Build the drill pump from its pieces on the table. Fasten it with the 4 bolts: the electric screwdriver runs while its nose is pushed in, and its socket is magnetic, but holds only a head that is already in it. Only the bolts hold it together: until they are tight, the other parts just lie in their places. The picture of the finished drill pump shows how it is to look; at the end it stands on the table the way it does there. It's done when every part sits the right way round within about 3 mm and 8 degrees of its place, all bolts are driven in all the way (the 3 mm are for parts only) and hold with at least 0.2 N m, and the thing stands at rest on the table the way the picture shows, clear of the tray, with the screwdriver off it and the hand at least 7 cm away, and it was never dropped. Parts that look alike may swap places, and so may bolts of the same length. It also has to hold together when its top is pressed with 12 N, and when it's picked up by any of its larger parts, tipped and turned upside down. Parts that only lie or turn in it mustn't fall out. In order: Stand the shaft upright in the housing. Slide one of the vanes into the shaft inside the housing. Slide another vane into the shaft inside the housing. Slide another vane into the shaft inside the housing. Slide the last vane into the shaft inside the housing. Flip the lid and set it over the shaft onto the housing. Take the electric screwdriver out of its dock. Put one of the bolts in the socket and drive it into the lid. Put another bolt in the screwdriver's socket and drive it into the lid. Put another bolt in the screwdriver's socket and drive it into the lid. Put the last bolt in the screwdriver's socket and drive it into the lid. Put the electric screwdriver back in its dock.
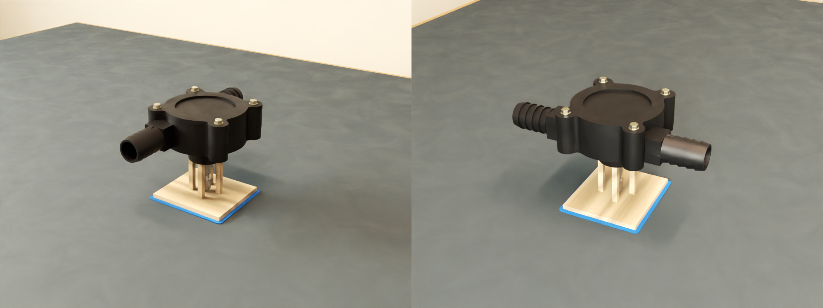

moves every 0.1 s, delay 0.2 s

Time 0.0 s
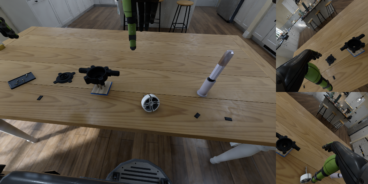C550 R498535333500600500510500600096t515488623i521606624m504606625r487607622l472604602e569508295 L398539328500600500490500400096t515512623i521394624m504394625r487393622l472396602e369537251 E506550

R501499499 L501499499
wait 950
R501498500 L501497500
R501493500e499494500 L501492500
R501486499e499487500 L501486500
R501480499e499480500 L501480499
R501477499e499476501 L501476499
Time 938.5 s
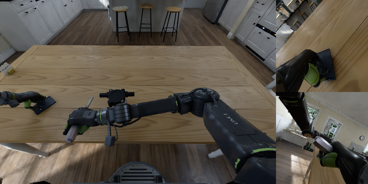C550 R435609290435573479424436512000t535566601i520540566m506539566r491534562l478532559e560584309 L352645342498600495469495405002t518466606i518440608m506456574r491460566l479461559e381591258 E500550

Rr498510492
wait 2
Rt499502499
Rm499505489
hold
Rr499511493
hold
Rl500508491
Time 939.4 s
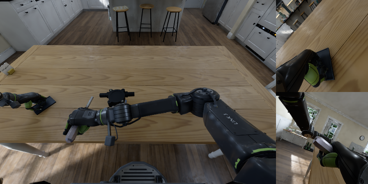C550 R435609290435573479424436512000t535565602i520540566m505539566r490534562l478532559e560584309 L352646342498600495469495405002t518466606i518440608m506456574r491460566l479461559e381591259 E500550

hold
Rm500505489
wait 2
Rr499511492
L502500499
Rm501505489 L503501498
L503502498
L502503498
L501504498
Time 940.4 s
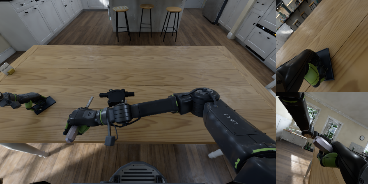C550 R435609290435573479424436512000t535565602i520540566m506539566r491533562l478532559e560584309 L353647342498600495469495405002t518466606i518441607m506456574r491460566l479461559e381592258 E500550

R501498499r499511493 Lt500498500i500501501
Lt500497499i500501500m500500499
Lt501493497i501505499m500500497r500499498l500499498
Rm500505489 Lt501490495i501508497r500500497l501500497
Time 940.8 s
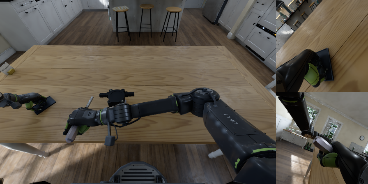C550 R435609290435573479424436512000t535565602i520540566m506539566r491534562l478532559e559584309 L352647342499600496469495405001t518465606i519442606m506456574r491460566l479461559e381592259 E500550

L501503497t501491495i501508497m500500497l501499497
Lt500494497i501505498m500500497r500500497l501499498
Rt499503499 L501503497t500497499i500503500m500500497r500500497l500500498
Lt501492495i502508496m500500497l500500498
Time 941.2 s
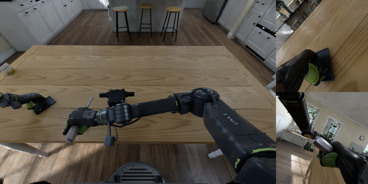C550 R435609290435573479424436512000t535565602i520540566m506539566r491534562l478532559e559584309 L353647342499600496469495405000t518460604i519445605m506456571r491460563l479460556e381592259 E500550

L501504498t502485490i503514491m500500497r499500497l500500498
Lt502484490i503515491m500500497l500499498
L502504497t502483490i502516490m500500497r500499497l500499498
Rm499505489 Lm500500497r500499498l500499498
